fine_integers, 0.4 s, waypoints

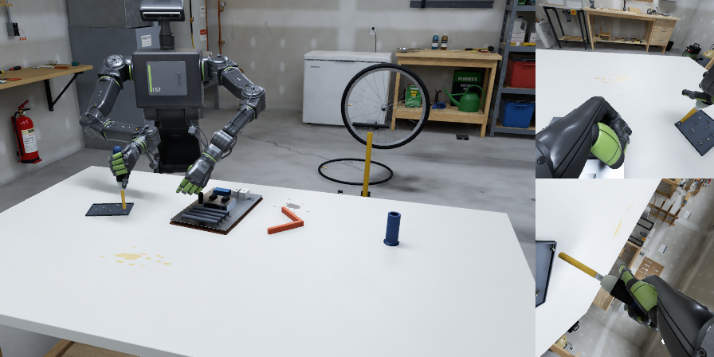R 635 -150 925, 35 -90 -27, 92 38 -9, 0, tips 65 97 77, 21 32 76, 5 28 64, -11 28 62, -27 38 70. L 638 96 857, -17 -62 -77, -98 15 10, 0, tips 21 -44 80, 17 -47 124, 6 -44 74, -10 -40 66, -22 -38 60. Base. Camera 2139 307 1476, -93 6 -36, 6 100 0
63528,-15033,92545,10238,16515,-8861,0,6461,9707,7716,2097,3158,7561,537,2835,6354,-1075,2811,6211,-2733,3782,7033,63818,9626,85729,16730,-18774,4908,0,2145,-4409,8043,1735,-4698,12406,611,-4353,7430,-1028,-4009,6559,-2219,-3849,5955,0,0,0

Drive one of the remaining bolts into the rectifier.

63383,-15260,92544,10397,16591,-8685,50,6407,9576,7956,2132,3137,7193,545,3068,5890,-1080,3020,5739,-2745,3874,6806,63807,9626,85730,16743,-18784,4889,0,2151,-4410,8032,1688,-4688,12398,616,-4344,7495,-1029,-4005,6548,-2218,-3844,5955,-2,-12,-3
